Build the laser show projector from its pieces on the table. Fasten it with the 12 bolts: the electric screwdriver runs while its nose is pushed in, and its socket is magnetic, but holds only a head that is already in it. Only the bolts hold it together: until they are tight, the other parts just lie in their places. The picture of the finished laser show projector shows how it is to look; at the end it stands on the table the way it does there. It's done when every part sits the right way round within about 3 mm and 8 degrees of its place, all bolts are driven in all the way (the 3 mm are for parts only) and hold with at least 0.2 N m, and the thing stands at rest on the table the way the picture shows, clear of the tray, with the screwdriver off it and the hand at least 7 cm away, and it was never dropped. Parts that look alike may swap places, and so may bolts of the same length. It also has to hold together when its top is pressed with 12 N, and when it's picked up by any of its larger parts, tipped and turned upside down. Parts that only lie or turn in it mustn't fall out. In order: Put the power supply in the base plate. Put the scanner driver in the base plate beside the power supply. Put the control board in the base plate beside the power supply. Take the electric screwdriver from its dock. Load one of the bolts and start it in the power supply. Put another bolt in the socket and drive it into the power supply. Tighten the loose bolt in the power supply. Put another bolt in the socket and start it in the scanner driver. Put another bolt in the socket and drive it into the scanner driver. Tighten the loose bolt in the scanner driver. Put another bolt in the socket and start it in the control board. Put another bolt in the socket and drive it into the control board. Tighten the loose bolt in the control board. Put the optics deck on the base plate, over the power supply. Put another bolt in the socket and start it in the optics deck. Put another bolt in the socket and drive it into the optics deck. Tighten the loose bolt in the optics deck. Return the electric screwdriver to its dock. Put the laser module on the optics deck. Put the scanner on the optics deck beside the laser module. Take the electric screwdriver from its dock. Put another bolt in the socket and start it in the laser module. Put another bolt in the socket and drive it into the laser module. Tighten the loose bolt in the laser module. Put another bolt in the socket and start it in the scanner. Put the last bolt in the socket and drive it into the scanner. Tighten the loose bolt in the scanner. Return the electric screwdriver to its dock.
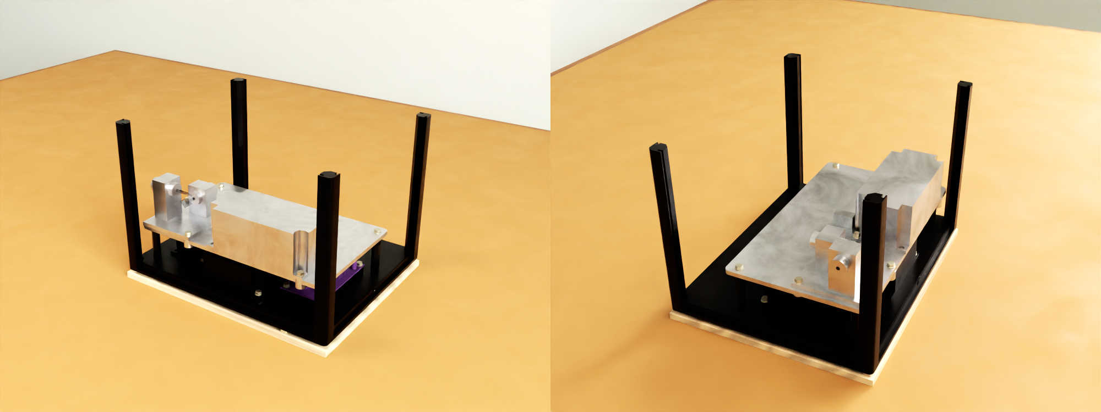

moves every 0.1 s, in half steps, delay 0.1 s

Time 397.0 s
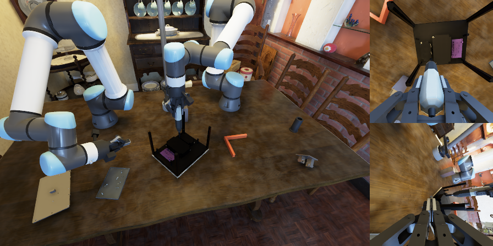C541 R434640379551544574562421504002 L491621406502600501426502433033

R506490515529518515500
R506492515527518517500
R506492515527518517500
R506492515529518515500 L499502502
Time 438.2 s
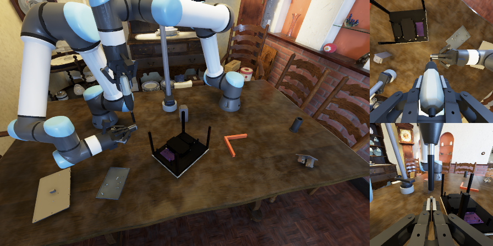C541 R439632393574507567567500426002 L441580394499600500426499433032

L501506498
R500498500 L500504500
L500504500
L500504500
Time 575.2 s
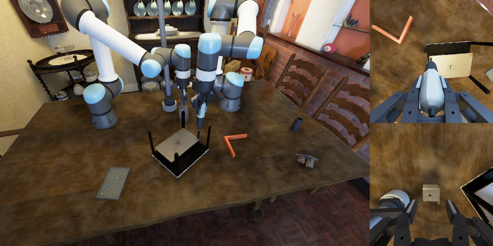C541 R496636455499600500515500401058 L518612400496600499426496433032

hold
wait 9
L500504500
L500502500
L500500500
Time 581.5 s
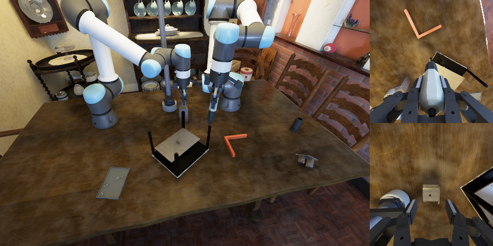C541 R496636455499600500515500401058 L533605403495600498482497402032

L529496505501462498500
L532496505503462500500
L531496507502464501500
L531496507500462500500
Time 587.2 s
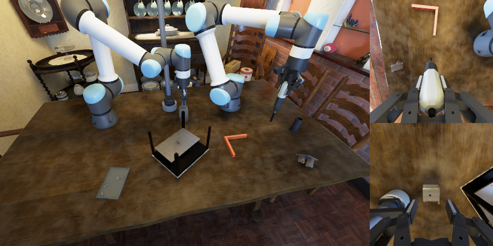C541 R496636455499600500515500401058 L617599422499600498467501594032

L531494507502462501500
L531496507502462501500
L529496508501464498500
L529496508501464498500
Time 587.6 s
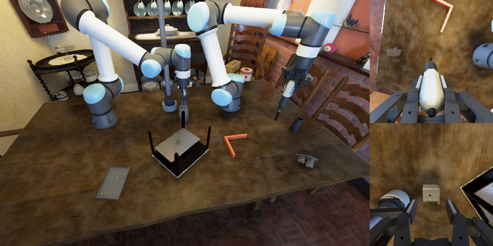C541 R496636455499600500515500401058 L623599424498600498442500581032

L531496507500462500500
L531498507500462500500
L531496507500464500500
L531496507500464500500
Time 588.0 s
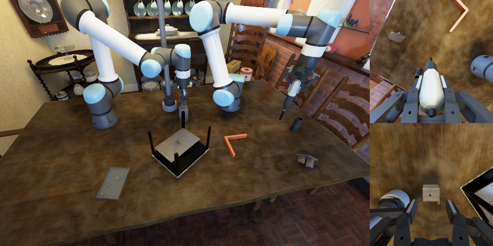C541 R496636455499600500515500401058 L630599425499600498421500562032

L531494507500462500500
L529494508500462500500
L528496507502464501500
L531498507502462501500
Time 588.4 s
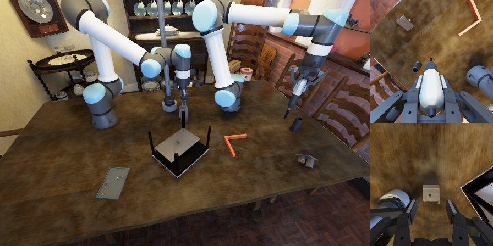C541 R496636455499600500515500401058 L636598427499600498407500537032

L531496507500462500500
L531494507501462498500
L531494507501464498500
L531496507500464500500
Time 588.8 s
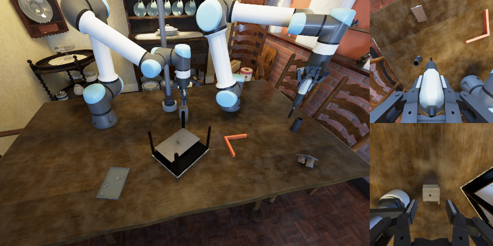C541 R496636455499600500515500401058 L643598428499600499400499510032

L531496507500462500500
L529496508500462500500
L528494507500464500500
L528496507500464500500
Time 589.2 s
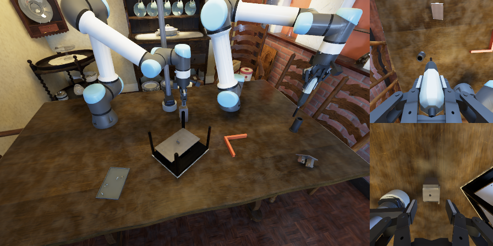C541 R496636455499600500515500401058 L650597430499600498402499481032

L529496508502462501500
L529496508500462500500
L529496508500462500500
L529498505500464500500
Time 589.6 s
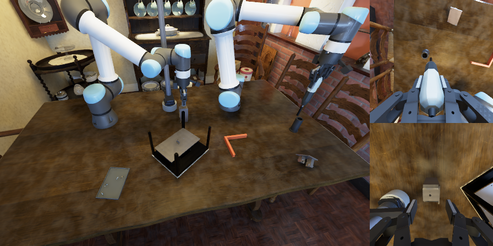C541 R496636455499600500515500401058 L656597431499600498411498455032

L529502505502466501500
L522516505501472498500
L515534504501482498500
L509554502500490500500
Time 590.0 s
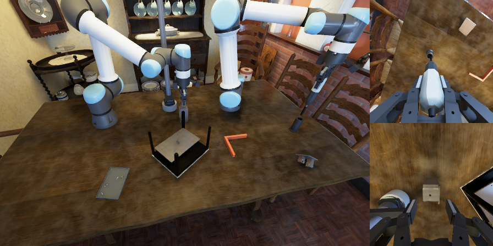C541 R496636455499600500515500401058 L661600433499600499424499435032

L503564500
L500564500
L497554500
L497540500
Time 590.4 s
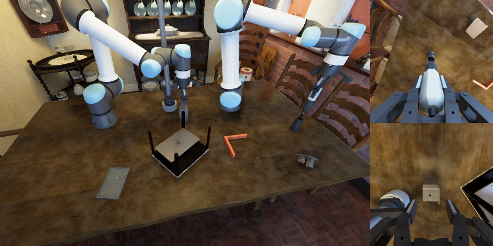C541 R496636455499600500515500401058 L662613433499600499426498433032

L500530500
L500522500
L500520500
L500520500
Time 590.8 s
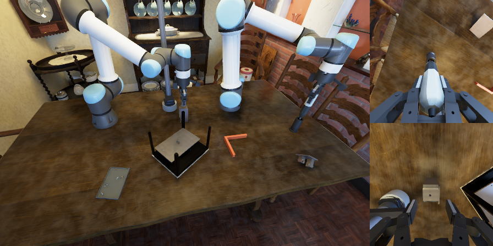C541 R496636455499600500515500401058 L662620433499600499426498433032

L500518500
L500512500
L500506500
hold
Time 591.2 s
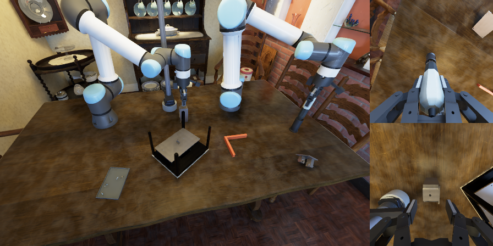C541 R496636455499600500515500401058 L662624433499600499426498433032

L500498500
hold
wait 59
L500500500500500500528
hold
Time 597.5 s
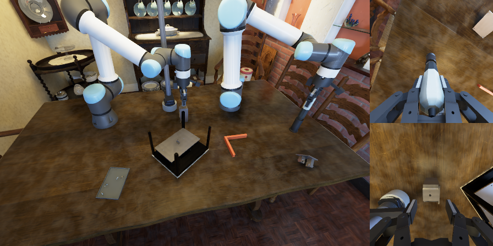C541 R496636455499600500515500401058 L662624433499600499426498433043

hold
hold
hold
R501508498 L500492500
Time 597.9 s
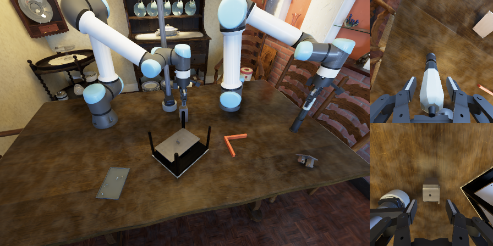C541 R496636455499600500515500401058 L662624433499600499426498433060

R501518498 L500480500
R500532500 L500460500
R502540501501502498500 L499446502
R502546501 L502430501
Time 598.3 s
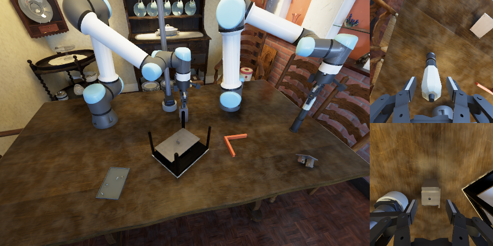C541 R496642455499600500515501401058 L662616433499600499426499433060

R502546501500500500500 L502428501
R499544502 L500440500
R499540502 L500460500
R502528501 L500480500
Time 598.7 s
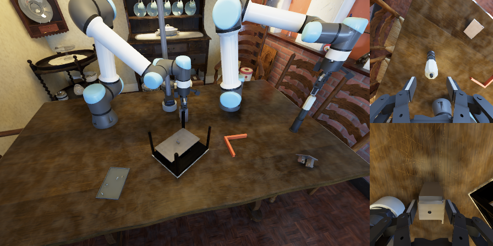C541 R497652455499600500515501401058 L662604433499600499426499433060

R500520500
hold
R500502500
hold
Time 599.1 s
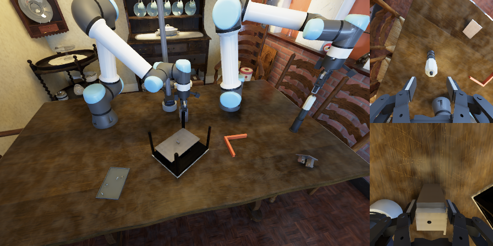C541 R497654455499600500515501401058 L662603433499600499426498433060

R500500500500500500460
R500500500500500500460
R500500500500500500460
R500500500500500500490
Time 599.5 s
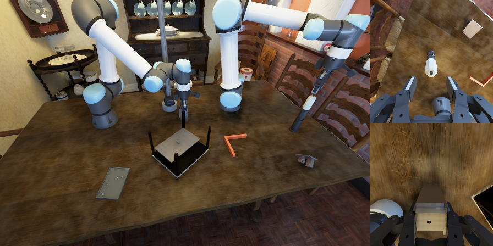C541 R497654455499600500515501401041 L662603433499600499426498433060

R500496500500500500490
R500488500500500500490
R500472500
R503450500
R503440500
R500446500
